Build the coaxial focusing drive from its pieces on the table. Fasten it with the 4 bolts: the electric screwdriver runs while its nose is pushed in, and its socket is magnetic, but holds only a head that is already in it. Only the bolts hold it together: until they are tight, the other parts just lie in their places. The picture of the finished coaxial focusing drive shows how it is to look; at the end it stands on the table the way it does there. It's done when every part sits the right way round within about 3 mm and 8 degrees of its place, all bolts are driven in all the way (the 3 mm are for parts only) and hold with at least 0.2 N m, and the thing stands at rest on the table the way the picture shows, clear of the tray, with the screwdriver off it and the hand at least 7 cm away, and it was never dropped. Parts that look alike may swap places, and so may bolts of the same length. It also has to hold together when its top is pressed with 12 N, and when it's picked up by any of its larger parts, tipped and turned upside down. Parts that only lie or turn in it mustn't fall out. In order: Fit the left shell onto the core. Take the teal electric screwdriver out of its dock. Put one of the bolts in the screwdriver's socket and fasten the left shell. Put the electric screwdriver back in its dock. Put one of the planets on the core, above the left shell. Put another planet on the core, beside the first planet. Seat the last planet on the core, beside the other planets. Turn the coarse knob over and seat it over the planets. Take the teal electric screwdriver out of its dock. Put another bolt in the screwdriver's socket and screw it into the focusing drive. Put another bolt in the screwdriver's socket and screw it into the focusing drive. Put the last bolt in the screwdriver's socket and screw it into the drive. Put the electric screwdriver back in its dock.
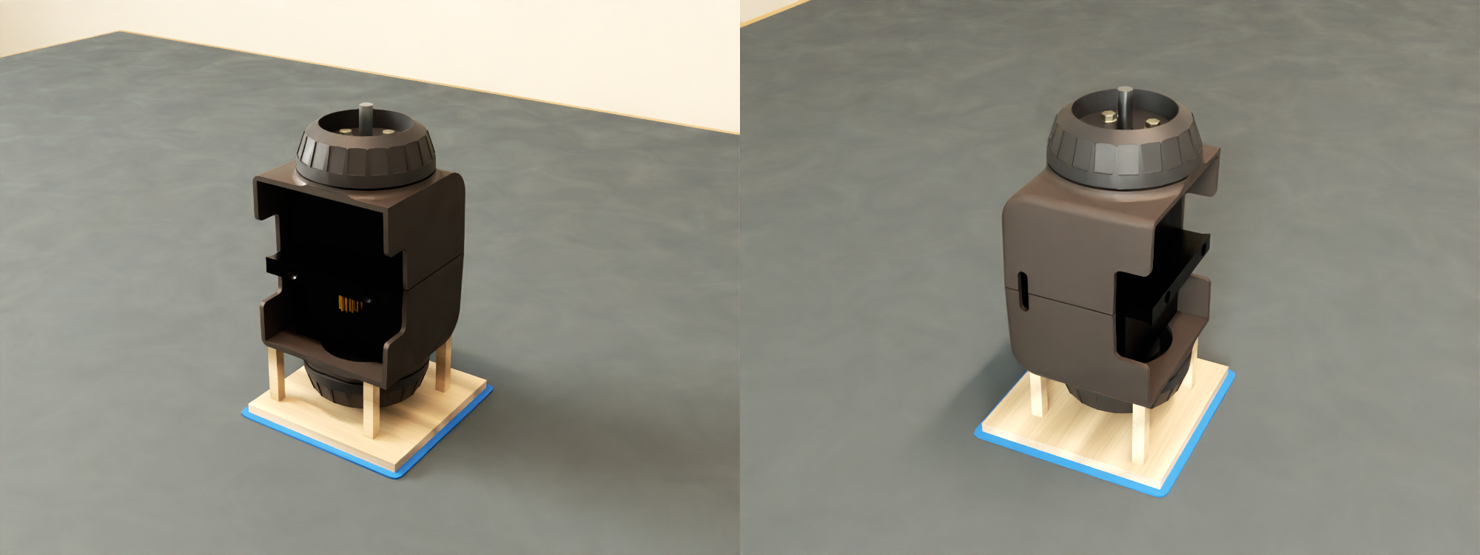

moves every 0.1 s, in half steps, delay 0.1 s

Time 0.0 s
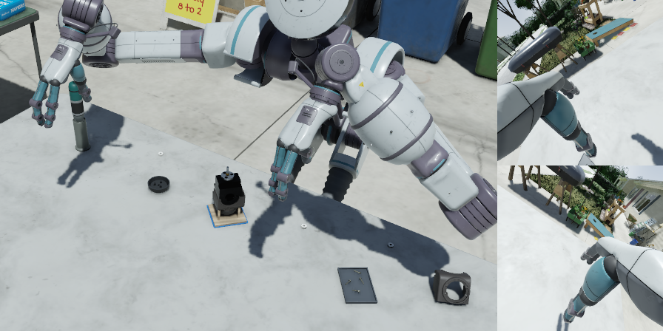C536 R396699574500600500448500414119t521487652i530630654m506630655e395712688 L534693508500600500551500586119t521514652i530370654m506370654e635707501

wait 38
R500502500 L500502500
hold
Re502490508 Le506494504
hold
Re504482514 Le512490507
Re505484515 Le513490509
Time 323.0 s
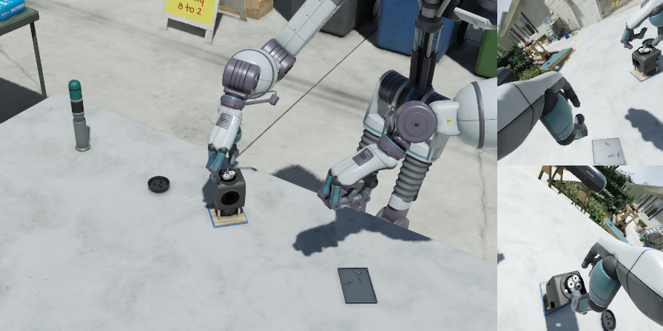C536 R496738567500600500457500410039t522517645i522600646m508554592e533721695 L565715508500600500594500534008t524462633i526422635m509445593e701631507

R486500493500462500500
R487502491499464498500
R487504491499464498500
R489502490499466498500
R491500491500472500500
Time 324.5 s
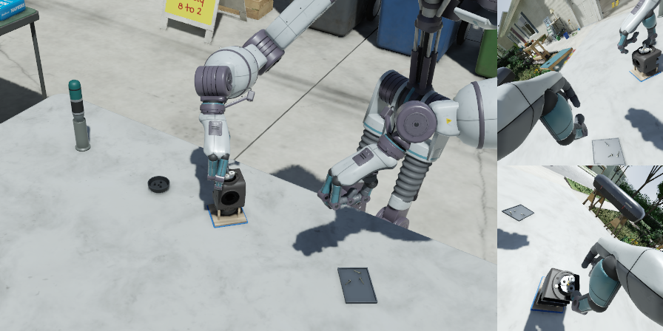C536 R493740563500600500500500400039t521517645i522600646m508554592e523712693 L565715508500600500594500534008t524462633i526422635m509445593e701631507

Rt501500501
R502502499
hold
Rt502500500
hold
hold
hold
Rt503500500
hold
hold
hold
Rt503500500
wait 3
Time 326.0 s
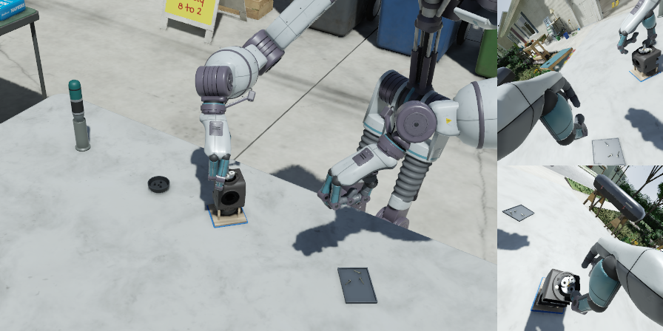C536 R493740563500600500500500400039t522517645i522600646m508554592e523712693 L565715508500600500594500534008t524462633i526422635m509445593e701631507

R501502502
R499502503
R498500505
R496494506
R497490508500504500500
R500488509500510500500t499500500
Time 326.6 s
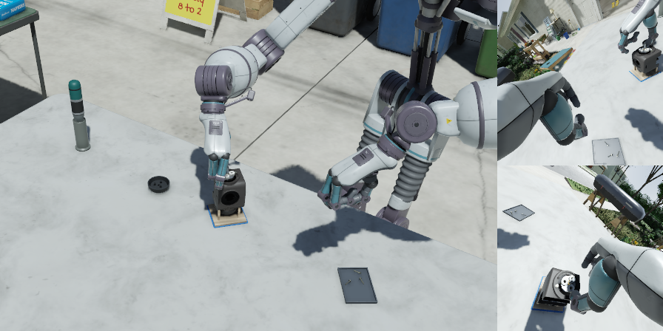C536 R493740564500600500500500400039t524517645i522600646m508554592e523712694 L566715508500600500594500534008t524462633i526422635m509445593e701631507

R505490511500518500500t498500500
R508488512500528500500
R510486513500534500500
R510486513500536500500
R510488513500536500500
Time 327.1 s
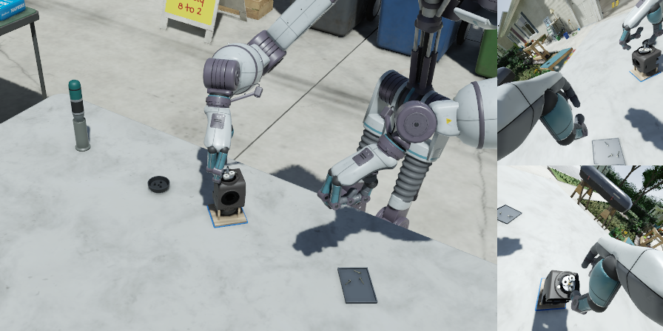C536 R494737566500600500482500402039t522517645i522600646m508554592e525715697 L565715508500600500594500534008t524462633i526422635m509445593e701631507

R511488515500536500500
R511490515501536502500
R512490516501536502500
R511490515503532501500
R510490511503526501500
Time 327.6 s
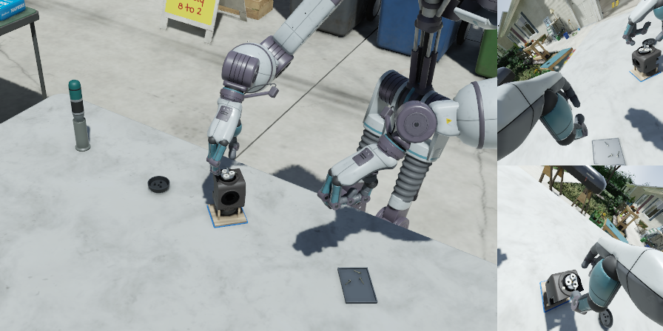C536 R497734570500600499452499412039t522517645i522600646m508554592e532720698 L565715508500600500594500534008t524462633i526422635m509445593e701631507

R505492506501518502500
R503498505500510500500
R501500502
hold
hold
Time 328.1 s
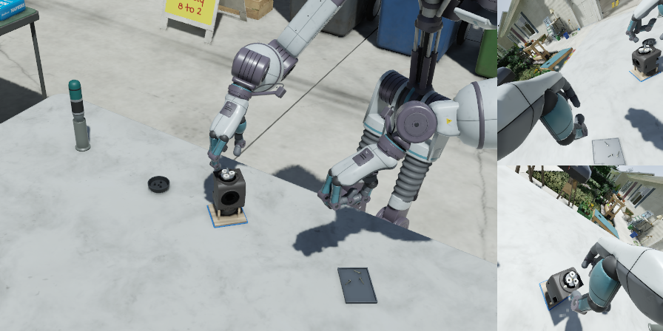C536 R498732572500600499440500420039t522517645i522600646m508554592e535722697 L565715508500600500594500534008t524462633i526422635m509445593e701631507

hold
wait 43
R503508496500492500500
R509518491500480500500
R513526490501472502500
R513526490500470500500
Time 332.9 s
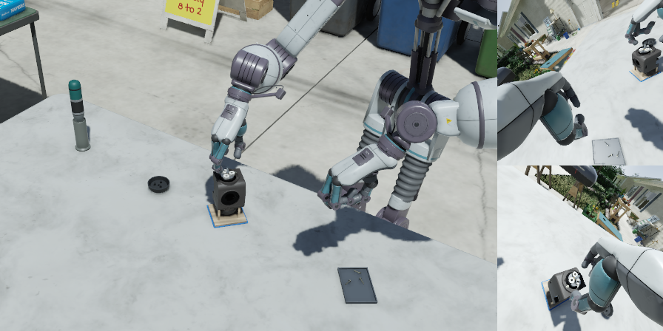C536 R499734571500600500447500415039t522517645i522600646m508554592e534722697 L566715508500600500594500534008t524462633i526422635m509445593e701631507

R507524492500478500500
R503522496
R501518502
R502512504
R500504504
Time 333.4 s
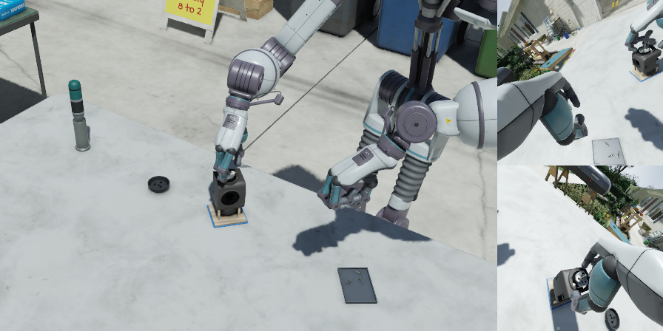C536 R501740570500600500458500409039t522517645i522600646m508554592e533721699 L565715508500600500594500534008t524462633i526422635m509445593e701631507

R501502506
R502500508
R502500508
R501500506
R500500504
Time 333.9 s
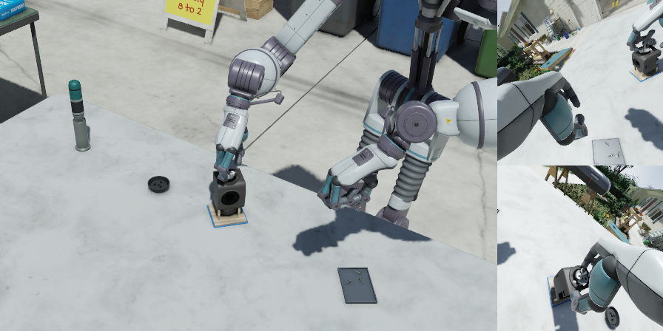C536 R501740571500600500458500409039t522517645i522600646m508554592e534722701 L565715508500600500594500534008t524462633i526422635m509445593e701631507

R501500502
R503500501i500499501
hold
R498500501i500498500
hold
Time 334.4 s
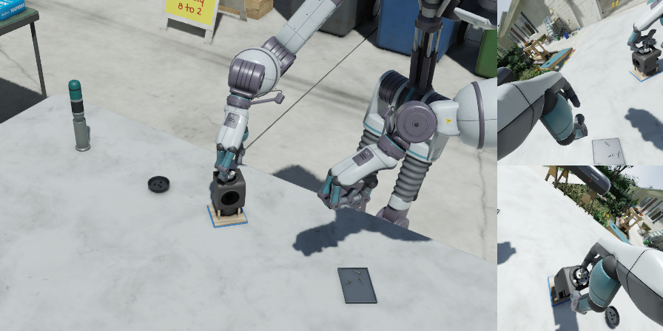C536 R501740572500600500458500409040t522517645i522601647m508554592e534722702 L565715508500600500594500534008t524462633i526422635m509445593e701631507

R498500501i500497500
hold
R503500501
hold
hold
hold
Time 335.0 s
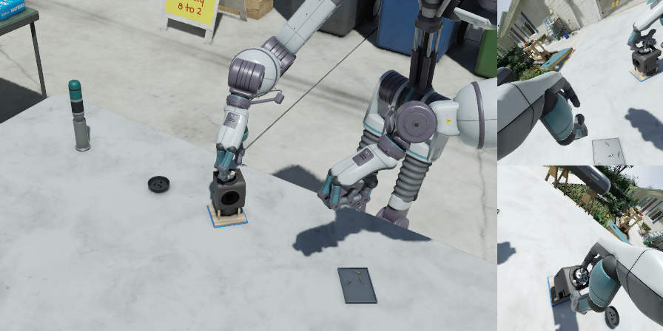C536 R501740572500600500458500409040t522517645i522600647m508554592e534722702 L565715508500600500594500534008t524462633i526422635m509445593e701631507

hold
Ri501497499
hold
hold
hold
Ri500497500
hold
hold
Ri500497500
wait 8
Ri500496500
hold
hold
hold
hold
hold
hold
hold
Ri500497499
hold
hold
hold
hold
hold
Ri500497500
hold
hold
hold
Ri500497500
hold
hold
hold
hold
hold
Ri500498501
hold
hold
Ri500497500
R500502500i500497499
R498502496502500499500
R497498493i500497499
R497494493
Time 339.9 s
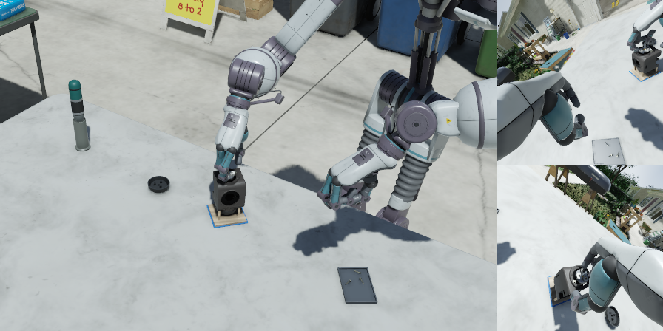C536 R501740571500600500458500409039t522517645i522599646m508554592e534722701 L565715508500600500594500534008t524462633i526422635m509445593e701631507

R496486495500504500500
R492476502500516500500i500501500
R487468506498526501500i500502500
R486468509498530501500
R488472508500524500500
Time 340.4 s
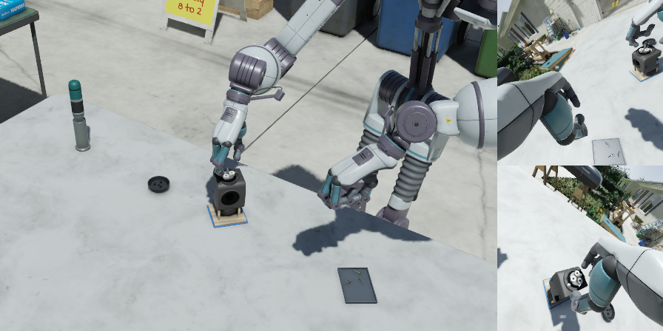C536 R499735571500600500447500415039t522517645i522598646m508554592e534722699 L565715508500600500594500534008t524462633i526422635m509445593e701631507

R494484505500514500500
hold
hold
hold
hold
hold
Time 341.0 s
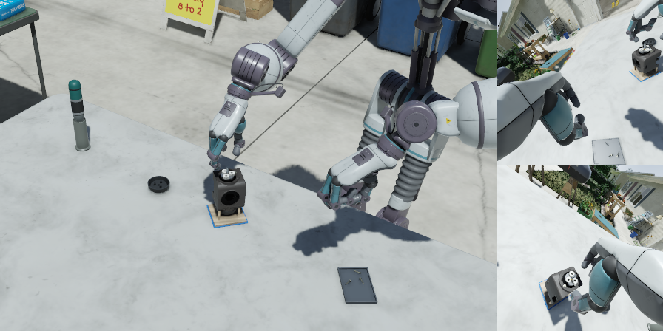C536 R498732572500600499440500420039t522517645i522599646m508554592e535722697 L565715508500600500594500534008t524462633i526422635m509445593e701631507

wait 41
R499500498
R498502496500492500500
R497504493500484500500
R492506488500474500500
R491510485500468500500
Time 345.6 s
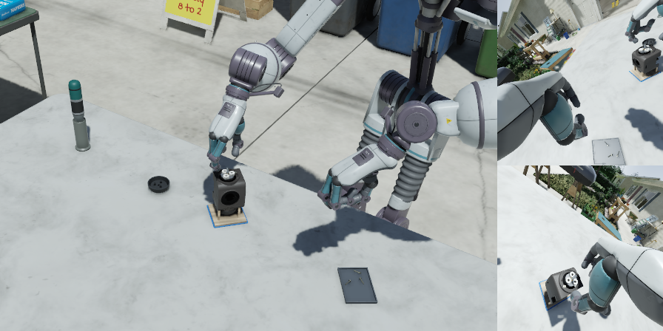C536 R497733571500600500446500416039t522517645i522599646m508554592e534721697 L566715508500600500594500534008t524462633i526422635m509445593e701631507

R491510485500464500500
R491510485500464500500
R490508487500464500500
R490510489499464498500
R492510488499464498500
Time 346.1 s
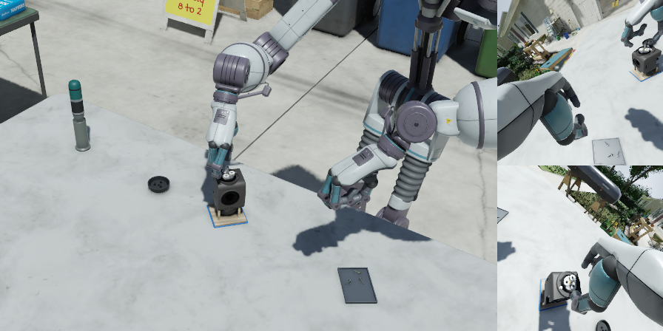C536 R495735568499600501474500403039t522517645i522599646m508554592e527716697 L565715508500600500594500534008t524462633i526422635m509445593e701631507

R491512486499466498500
R492508488500470500500
R494508492500478500500
R497510495499488498500
R501516497
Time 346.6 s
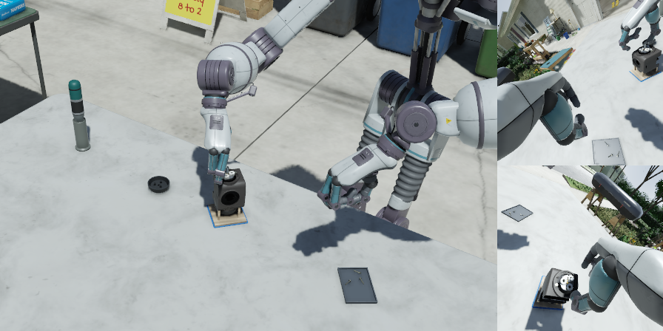C536 R493737565499600500499500400039t522517645i522599646m508554592e522712695 L565715508500600500594500534008t524462633i526422635m509445593e701631507

R502518499
R501512497500500500500
R503506496
R505500496
R505500496
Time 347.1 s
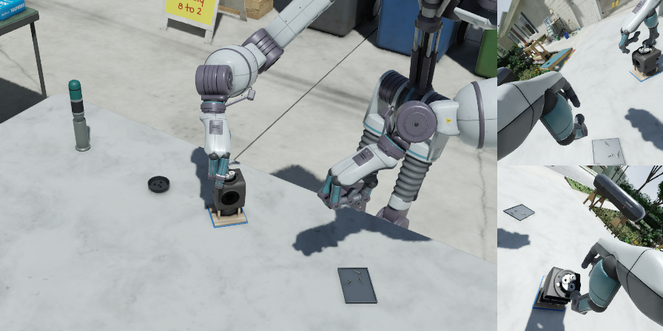C536 R493740564500600500500500400039t522517645i522599646m508554592e522712695 L565715508500600500594500534008t524462633i526422635m509445593e701631507

R504500494
hold
hold
hold
R501502497
R499502498
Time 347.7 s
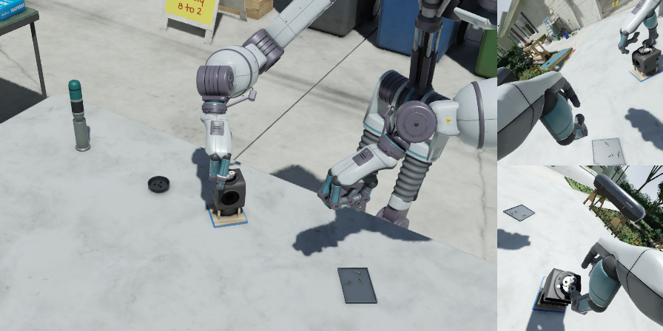C536 R494740563500600500500500400039t522516645i522599646m508554592e523712694 L565715508500600500594500534008t524462633i526422635m509445593e701631507

hold
hold
R499500498
hold
Rt501501500
